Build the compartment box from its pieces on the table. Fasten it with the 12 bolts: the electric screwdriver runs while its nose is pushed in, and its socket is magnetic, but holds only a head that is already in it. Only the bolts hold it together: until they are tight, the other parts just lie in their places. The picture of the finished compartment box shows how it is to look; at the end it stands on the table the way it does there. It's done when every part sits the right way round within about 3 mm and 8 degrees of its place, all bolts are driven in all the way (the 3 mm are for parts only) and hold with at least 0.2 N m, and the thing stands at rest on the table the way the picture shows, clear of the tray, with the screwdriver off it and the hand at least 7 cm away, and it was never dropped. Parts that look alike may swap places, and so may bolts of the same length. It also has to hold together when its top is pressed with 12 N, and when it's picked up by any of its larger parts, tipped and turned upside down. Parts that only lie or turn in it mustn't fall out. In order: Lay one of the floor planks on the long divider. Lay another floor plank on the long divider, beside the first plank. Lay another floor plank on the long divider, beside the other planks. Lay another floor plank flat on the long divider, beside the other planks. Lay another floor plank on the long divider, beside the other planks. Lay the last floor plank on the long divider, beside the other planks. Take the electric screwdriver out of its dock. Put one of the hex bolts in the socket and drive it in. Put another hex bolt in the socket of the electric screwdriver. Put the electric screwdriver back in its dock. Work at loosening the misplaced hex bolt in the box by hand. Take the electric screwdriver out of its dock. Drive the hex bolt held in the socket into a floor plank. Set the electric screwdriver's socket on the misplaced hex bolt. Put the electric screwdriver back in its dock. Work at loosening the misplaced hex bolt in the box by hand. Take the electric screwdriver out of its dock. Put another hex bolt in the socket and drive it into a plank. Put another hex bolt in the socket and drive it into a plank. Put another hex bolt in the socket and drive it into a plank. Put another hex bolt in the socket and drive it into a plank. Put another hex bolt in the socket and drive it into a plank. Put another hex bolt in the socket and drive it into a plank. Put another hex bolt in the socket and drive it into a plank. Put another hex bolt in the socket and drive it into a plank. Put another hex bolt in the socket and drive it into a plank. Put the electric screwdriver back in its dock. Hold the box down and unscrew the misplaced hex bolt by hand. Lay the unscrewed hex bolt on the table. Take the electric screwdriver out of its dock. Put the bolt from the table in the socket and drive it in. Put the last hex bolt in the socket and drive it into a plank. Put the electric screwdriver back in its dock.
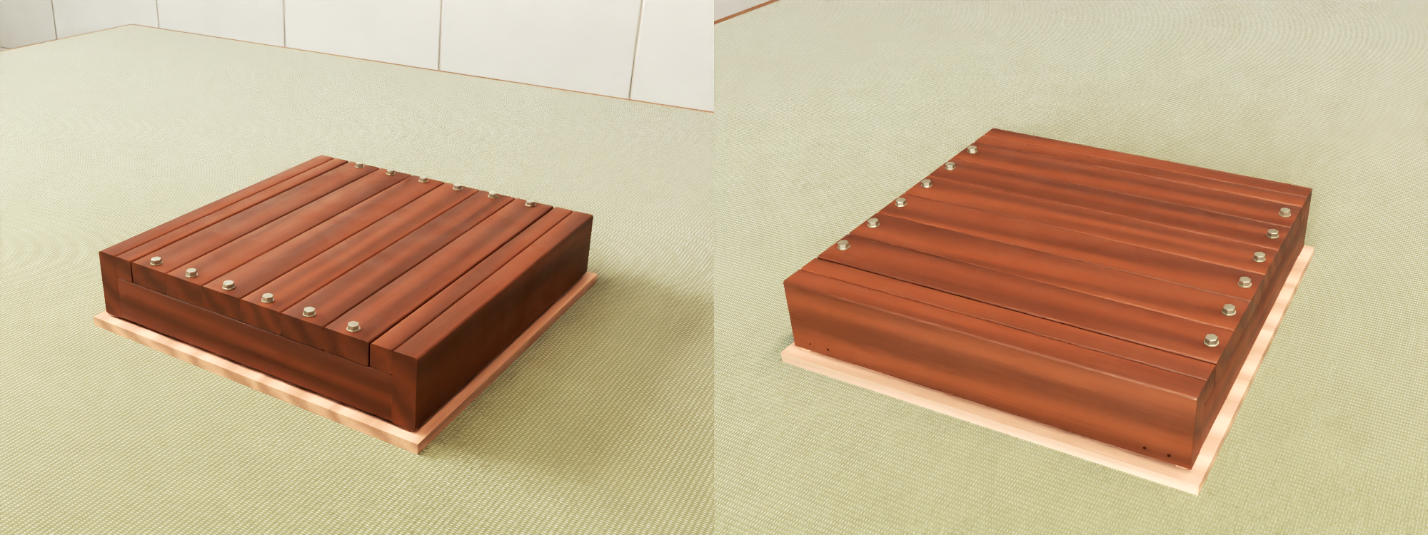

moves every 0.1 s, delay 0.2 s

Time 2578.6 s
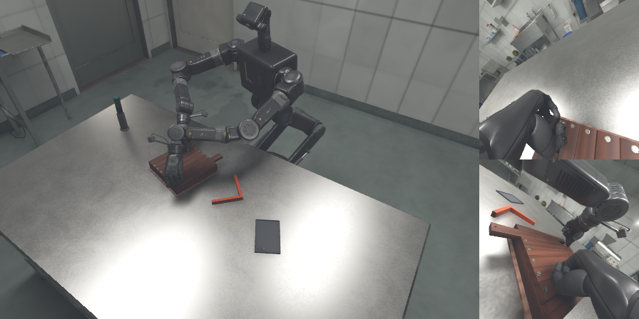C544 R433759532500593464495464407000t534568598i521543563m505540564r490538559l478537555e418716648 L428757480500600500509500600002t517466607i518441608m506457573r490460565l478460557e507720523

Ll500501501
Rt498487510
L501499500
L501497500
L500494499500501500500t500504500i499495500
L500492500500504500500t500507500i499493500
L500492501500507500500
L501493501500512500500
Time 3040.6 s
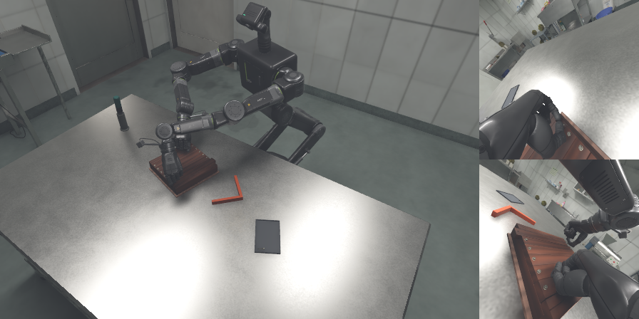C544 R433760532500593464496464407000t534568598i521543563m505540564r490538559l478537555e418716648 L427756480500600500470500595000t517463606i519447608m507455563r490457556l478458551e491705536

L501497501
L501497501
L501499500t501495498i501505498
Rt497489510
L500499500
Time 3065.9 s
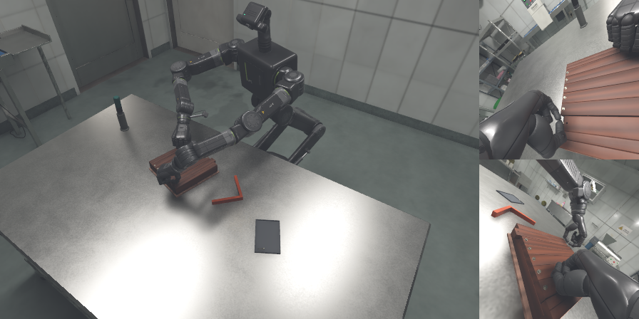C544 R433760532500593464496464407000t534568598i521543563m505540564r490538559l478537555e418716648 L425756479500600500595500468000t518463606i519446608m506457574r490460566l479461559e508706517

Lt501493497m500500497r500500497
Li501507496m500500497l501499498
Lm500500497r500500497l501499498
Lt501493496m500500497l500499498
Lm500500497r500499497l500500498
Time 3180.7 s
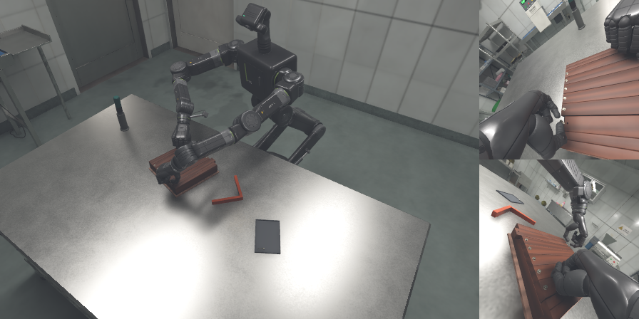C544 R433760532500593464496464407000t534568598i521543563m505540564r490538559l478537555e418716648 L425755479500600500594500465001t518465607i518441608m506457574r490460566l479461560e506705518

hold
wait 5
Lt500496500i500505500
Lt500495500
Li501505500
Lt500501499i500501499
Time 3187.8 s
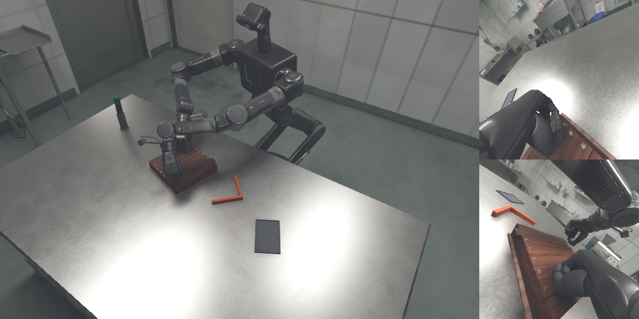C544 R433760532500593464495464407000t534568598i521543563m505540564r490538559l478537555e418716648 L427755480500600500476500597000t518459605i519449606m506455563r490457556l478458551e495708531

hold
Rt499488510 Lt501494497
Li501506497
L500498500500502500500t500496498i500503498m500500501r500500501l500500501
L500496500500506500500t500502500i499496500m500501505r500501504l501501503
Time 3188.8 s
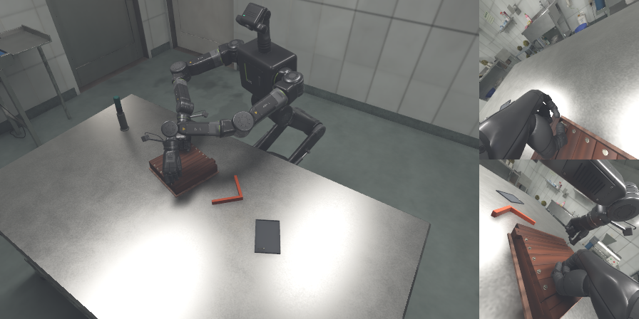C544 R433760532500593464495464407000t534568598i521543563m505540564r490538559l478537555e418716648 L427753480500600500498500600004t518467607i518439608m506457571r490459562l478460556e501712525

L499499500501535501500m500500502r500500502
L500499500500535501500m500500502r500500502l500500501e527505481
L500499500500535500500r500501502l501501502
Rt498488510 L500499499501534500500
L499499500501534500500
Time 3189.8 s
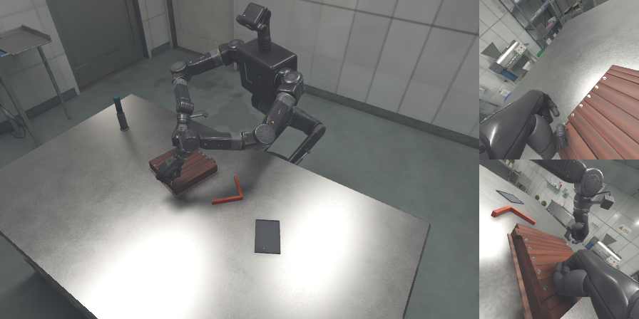C544 R433760532500593464495464407000t534568598i521542563m505540564r490538559l478537555e418716648 L426752479500600500593500536007t518469606i518437608m506457574r490460566l479461560e522718510

L499499500500530500500
Rt498489510 L499499500500524500500
L499498501500518500500
L501499500500510500500
hold
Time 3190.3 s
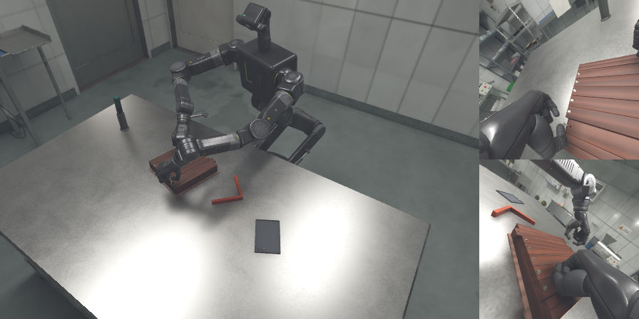C544 R433760532500593464496464407000t534568598i521542563m505540564r490538559l478537555e418716648 L425752479500600500599500485007t518469606i518437608m506457574r490460566l479461560e516712512

hold
hold
hold
hold
hold
Rt498489509
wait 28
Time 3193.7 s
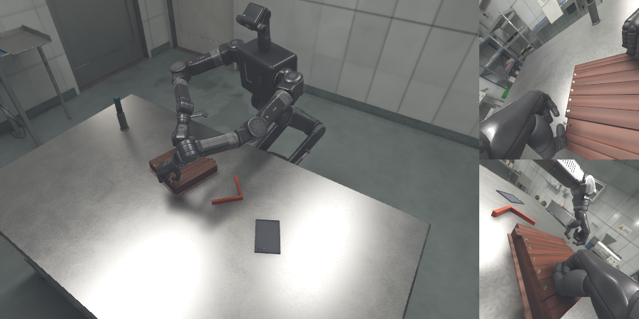C544 R433760532500593464496464407000t534568598i521543563m505540564r490538559l478537555e418716648 L425752479500600500598500480007t518469606i518437608m506457574r490460566l479461560e513710513

hold
Lt500499500i500501500
L500500500500497500500
L500501500500492500500t500497499i500503499m500499499r500500499l500500499
L500502500500487500500t500494498i501506498m500500497r500500497l500500497
L500502500500484500500t500493497i501507497m500500497l501500497
L500502500500482500500m500500497r500500497l501500497
L501503501500482500500t501496499i501503499m500500497r500500497l501499497e513507493
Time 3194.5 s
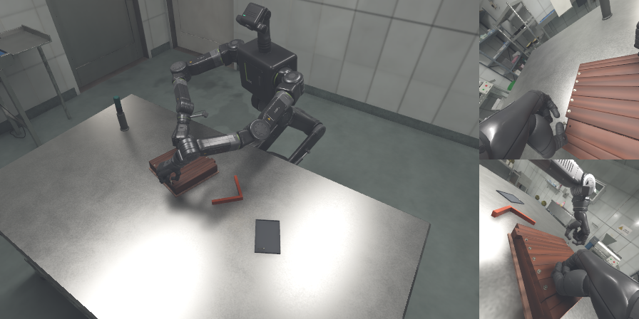C544 R433760532500593464496464407000t534568598i521543563m505540564r490538559l478537555e418716648 L425752479500600500600500493000t518464605i518442607m507457572r490460564l479461558e516713512

L501502501500482500500i500502500m500500497r500500497
L501502500500482500500t500505503i499496503m500500499r500500499l500500499
L500501501500482500500m500501504r500499504l500500504
L500502500500482500500
L500501500500482500500
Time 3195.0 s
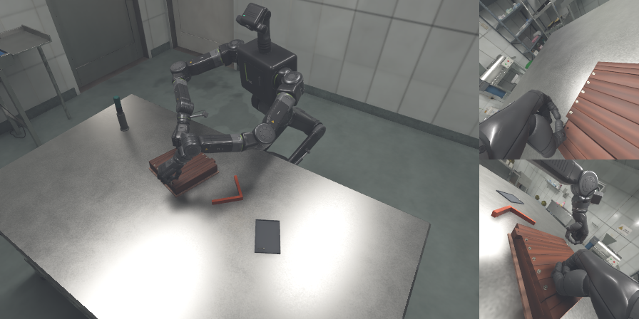C544 R433760532500593464496464407000t534568598i521543563m505540564r490538559l478537555e418716648 L426754479500600500597500525000t518462605i519443607m507457569r490460561l479460555e522717510

L500501500500483500500m500499502r500500502l500500502
L500502500499486500500
L500503501500489500500
L500503501500493499500
L500502501
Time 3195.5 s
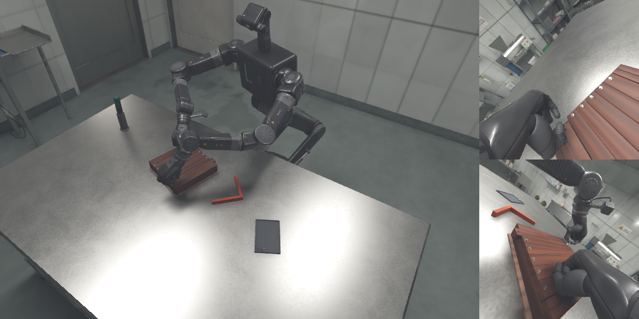C544 R433760532500593464496464407000t534568598i521543563m505540564r490538559l478537555e418716648 L426755479500600499586500551001t518465606i518441608m507457574r490459566l479461560e523718510

L500501500
L501501500
hold
hold
hold
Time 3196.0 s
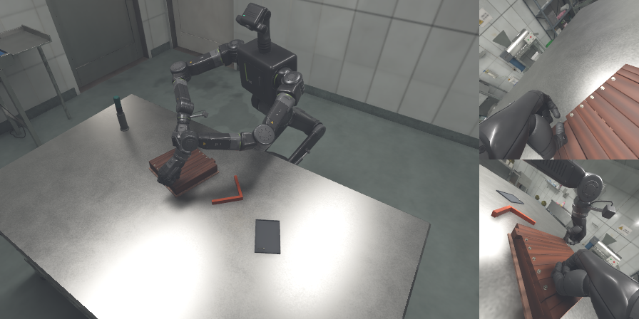C544 R433760532500593464496464407000t534568598i521543563m505540564r490538559l478537555e418716648 L426756479501600500584500555001t518465606i518441608m507457574r490459566l479461560e522719510

hold
hold
hold
hold
Li500501500
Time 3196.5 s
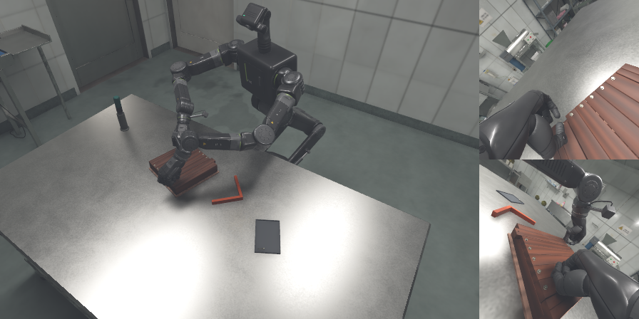C544 R433760532500593464496464407000t534568598i521543563m505540564r490538559l478537555e418716648 L426756479501600500584500555001t518465606i518441608m507457574r490459566l479461560e522719510

Lt500496500i501505500
hold
Li501505500
Lt500501499i500501499
Lt500499498i500502498m500500499r500500499l500500499
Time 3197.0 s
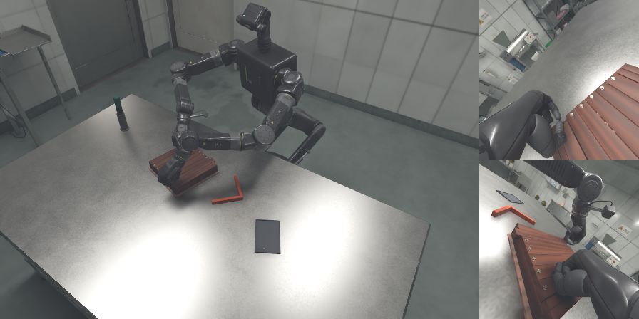C544 R433760532500593464496464407000t534568598i521543563m505540564r490538559l478537555e418716648 L426756479501600500584500555000t518463606i519445608m507457574r490459566l479461560e522719510

Lt500498498i500503498m500500497r500500497l500500497
Lt500496498i500504498
Li501504498m500500497r500500497l500500497
Lt500494498i501505498m500500497r500500497
Lt500494497i501505497m500500497r500500497l500500498
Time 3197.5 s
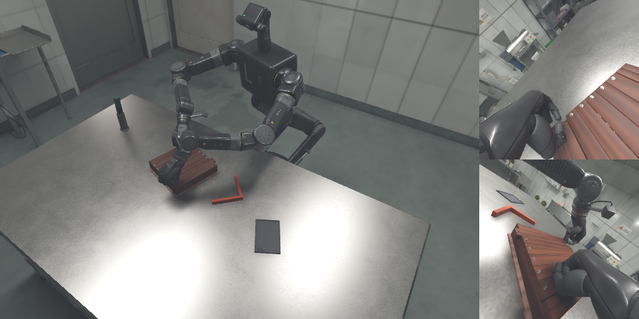C544 R433760532500593464496464407000t534568598i521543563m505540564r490538559l478537555e418716648 L426756479501600500584500555000t518463606i519446607m507457571r490460564l479460557e522719510

L500500501t501493497i501506497m500500497r500500497l500499498
Li501507496m500500497r500500497l501499498
Lm500500497l500499498
Lm500500497r500499498l500499498
Lm500499498
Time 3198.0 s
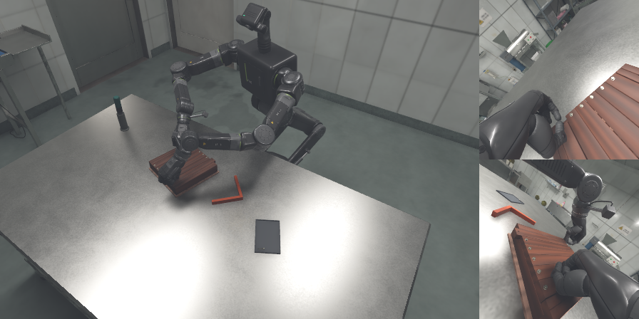C544 R433760532500593464496464407000t534568598i521543563m505540564r490538559l478537555e418716648 L426756479501600499584500555000t518463606i519446608m507457566r490460559l479459554e522719510

L500500500500499500500m500499498r499499498l500499498
L500500500500493500500m500499499r499499499
L500500501500486500500
L500500501500481500500r500498499
L500500501500481500500
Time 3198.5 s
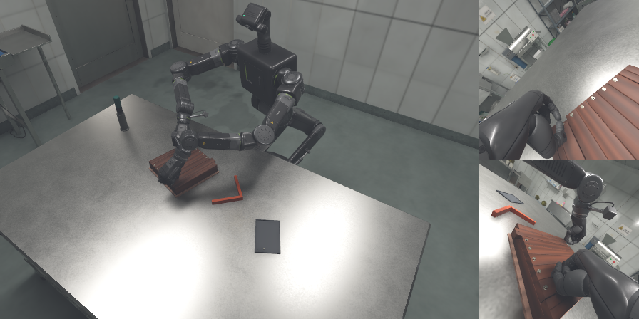C544 R433760532500593464496464407000t534568598i521543563m505540564r490538559l478537555e418716648 L426756479500600500582500558000t518463606i519446608m507455563r490458556l478458551e522719510

L500500500500481500500
L500500500500481500500t500493496
L500500501500481500500e488495506
L500500501500481500500
L500500501500481499500
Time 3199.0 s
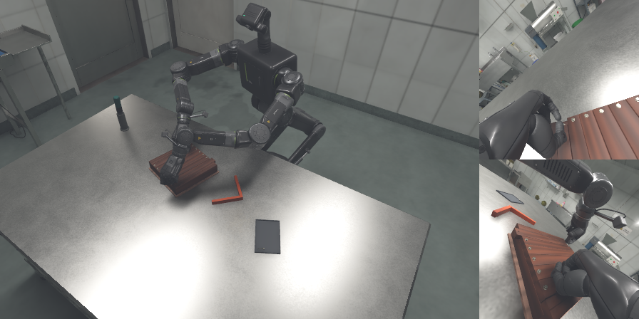C544 R433760532500593464496464407000t534568598i521543563m505540564r490538559l478537555e418716648 L427756479500600500555500584000t518463606i519446608m507455563r490457556l478458551e518719513

L500500501500481499500
L500500501500481500500
L500500501500481500500
L500499500500481500500t500495498
L501498499500481499500t500498500i500502499m500500501r500501501l500501501
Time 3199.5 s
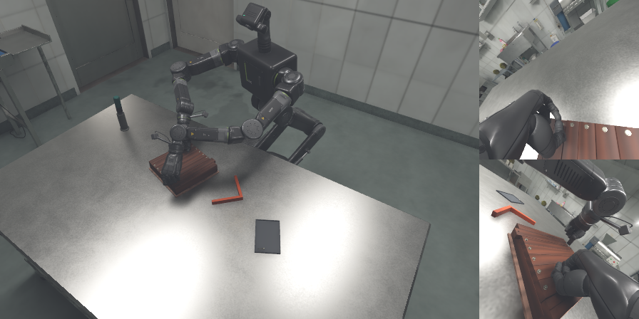C544 R433760532500593464496464407000t534568598i521543563m505540564r490538559l478537555e418716648 L427756480500600500524500597000t518461605i519448607m507455563r490457556l478458551e511717518

Rt498488509 L502498499500481500500i500503499m500500502r500501502l501501502
L502498499499481500500m500501503r500501503l501501503
L501499500500481500500t500498499i501503498m500501503
L501499500500482499500t500497499i501503498r500501502
L502499500500489500500
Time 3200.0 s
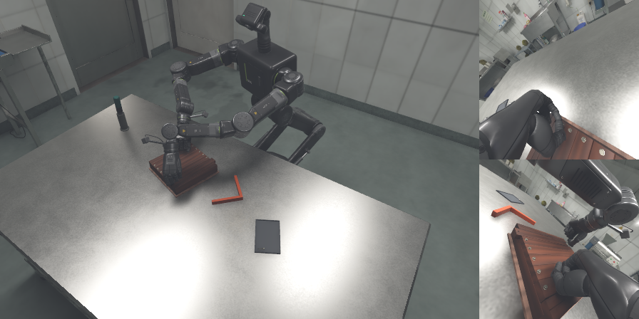C544 R433760532500593464495464407000t534568598i521543563m505540564r490538559l478537555e418716648 L427756480500600500490500600000t518460606i519449608m507456565r490458558l479459553e501713525

Ll500500501
L502499500500499500500i500504498
hold
L501499500t500496498m500500501
hold
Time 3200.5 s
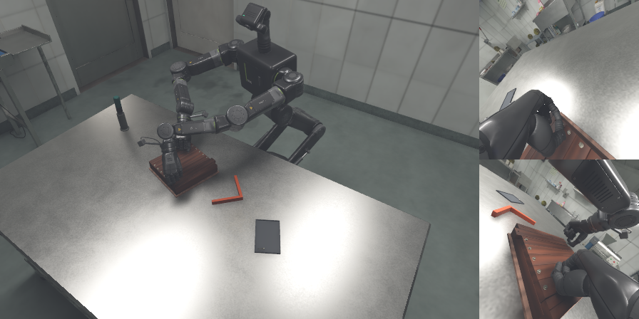C544 R433760532500593464495464407000t534568598i521543563m505540564r490538559l478537555e418716648 L427756480500600500476500597000t518460606i519449608m507456567r490459560l479459554e495709531

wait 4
L502498500
hold
Rt497489510 L502497500
L501496499
hold
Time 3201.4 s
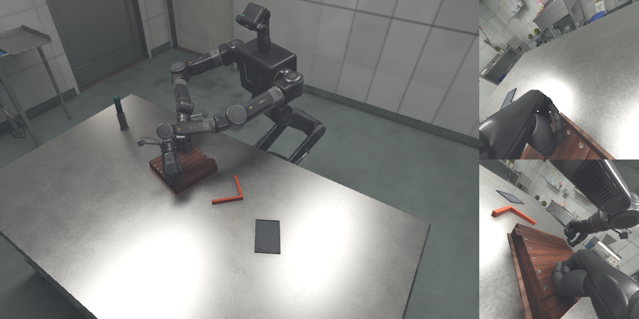C544 R433760532500593464496464407000t534568598i521543563m505540564r490538559l478537555e418716648 L427756480500600500476500597000t517460606i519449608m507456568r490459560l479459554e495708532

L501496500
Li501505497
hold
hold
L501496500
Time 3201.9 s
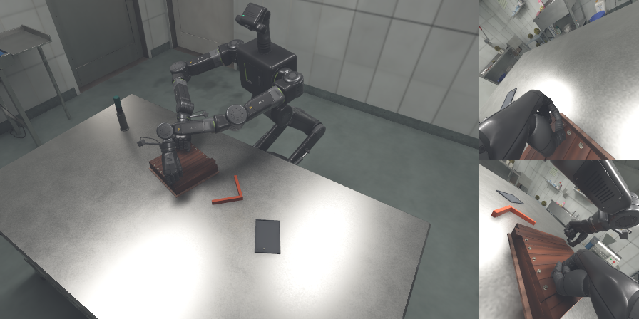C544 R434760532500593464496464407000t534568598i521543563m505540564r490538559l478537555e418716648 L427756480501600500476500597000t517460607i519449609m507456568r490459560l479459554e494708532

Lt500495497
hold
hold
Li501505496
hold
hold
hold
hold
Rt497488509
hold
hold
hold
hold
hold
hold
hold
hold
hold
hold
hold
hold
Rt497489510
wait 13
L501498500
L501500500
hold
hold
hold
hold
Rt497488509
hold
hold
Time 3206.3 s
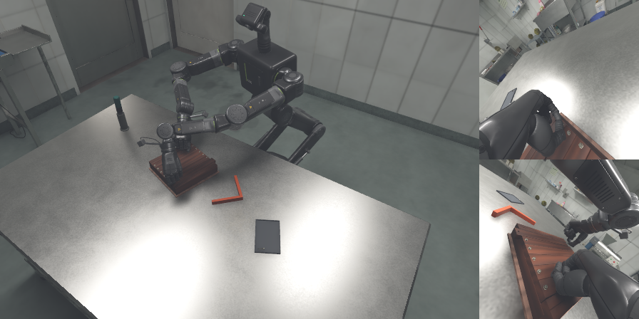C544 R434760532500593464496464407000t534568598i521543563m505540564r490538559l478537555e418716648 L427756480500600500476500597000t517460607i519449608m507456568r490459560l479459554e494708532

hold
Li501504497
Lt500499499i500499498m499500502r500500502l500500501
Lt500504500i499493499m499501504l500501504
Lt500507500i499491500m500502504r500500502l500501503
Lt500507501i499492500m500501503r500500502
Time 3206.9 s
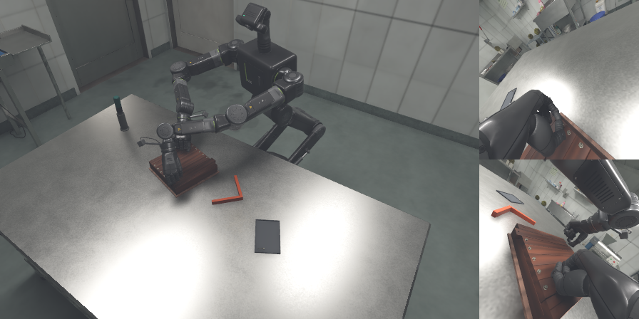C544 R434760532500593464496464407000t534568598i521543563m505540564r490538559l478537555e418716648 L427756480500600500476500597000t518460606i519448608m506457569r490459561l478459555e494708532

Lt500504500m500500502r500500502l500500502
Rt498488510 Li500499500r500500502
Lm500499501r500500502
L500500500m500499501l501501501
Lm500499501r500501501
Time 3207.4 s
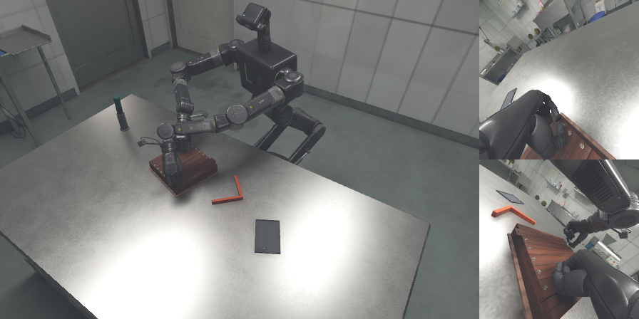C544 R434760532500593464496464407000t534568598i521543563m505540564r490538559l478537555e418716648 L427756480500600500476500597004t518467606i518439608m506458573r490459564l478460559e494708532

Lr500501501
hold
hold
hold
hold
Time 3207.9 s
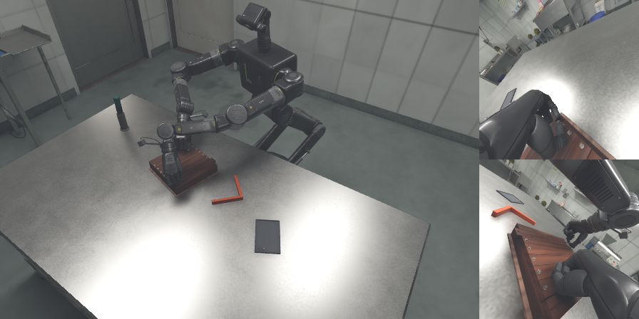C544 R434760532500593464496464407000t534568598i521543563m505540564r490538559l478537555e418716648 L427756480500600500476500597004t517467606i518439608m506457574r490460566l479461560e494708532

hold
L501499500500501500500t500502500i500498500
L501496500500503500500
L500494500500507500500
L500494500500513500500
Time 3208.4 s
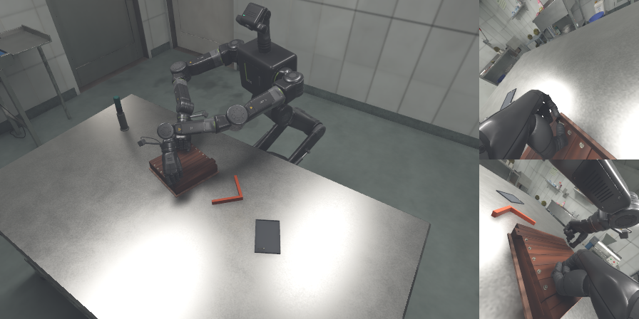C544 R434760532500593464496464407000t534568598i521543563m505540564r490538559l478537555e418716648 L427755480500600500477500597006t517468606i518438608m506457574r490460566l479461560e495708531

L500495500500521500500
L501497499500528500500e530513472
L500498499500533500500
L500500499501535500500
L500500500501535500500
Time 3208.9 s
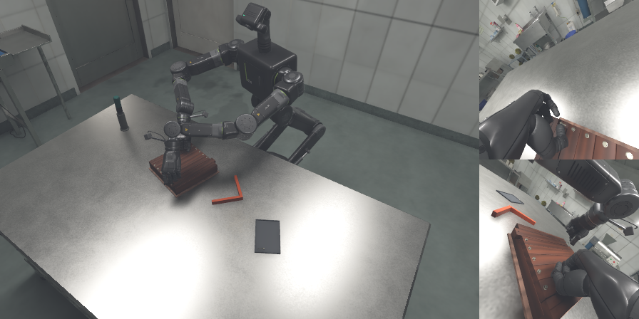C544 R434760532500593464496464407000t534568598i521543563m505540564r490538559l478537555e418716648 L427753480501600500512500599007t517469606i518437608m506457574r490460566l479461560e504714522

L500500500500536500500
L500499500500536501500
L500499499501536501500
L500498499501535501500
L499498500500535500500
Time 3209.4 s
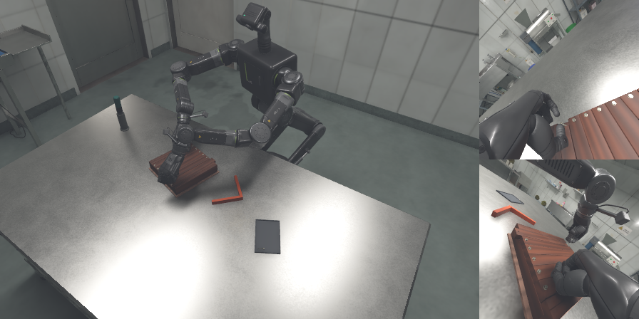C544 R434760532500593464496464407000t534568598i521543563m505540564r490538559l478537555e418716648 L426753479501600499569500572007t517469606i518437608m506457574r490460566l479461560e518718512

L499499500500536500500
L499499500500535500500
L500499499500535500500
L500499500500533501500
L500499500500528501500
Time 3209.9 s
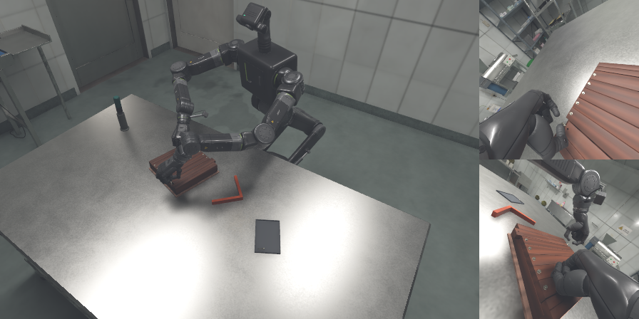C544 R434760532500593464496464407000t534568598i521543563m505540564r490538559l478537555e418716648 L425753479501600499598499518007t517469606i518437608m506457574r490460566l479461560e521717510

L500500500500521500500
L499499500500514500500
hold
hold
hold
